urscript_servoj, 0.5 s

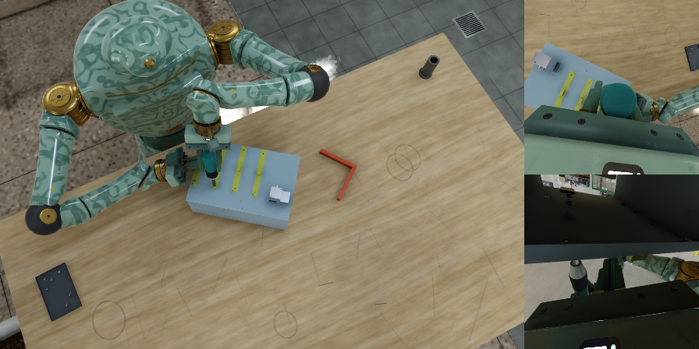R joints 105 34 -126 135 91 58 -81, 392 53 194, 26 94 23, -86 34 -39, 2. L joints 123 29 -69 124 129 -116 112, 455 47 296, 45 -24 -86, -41 -91 4, 33. Torso joints 181. Base. Camera 864 8 1384, -29 13 -95, 43 90 0
servoj([1.8345, 0.5906, -2.1913, 2.3619, 1.5851, 1.0088, -1.4056]) # right
rq_move(251) # right
servoj([2.1411, 0.5131, -1.1968, 2.1708, 2.2457, -2.0263, 1.9489]) # left
rq_move(178) # left
set_torso([0.181])
set_base([0.000, 0.000, 0.0000])

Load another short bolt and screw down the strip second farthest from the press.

rq_move(255) # right
servoj([2.1387, 0.5137, -1.1945, 2.1646, 2.2536, -2.0238, 1.9441]) # left
rq_move(252) # left
set_base([0.000, 0.000, -0.0001])
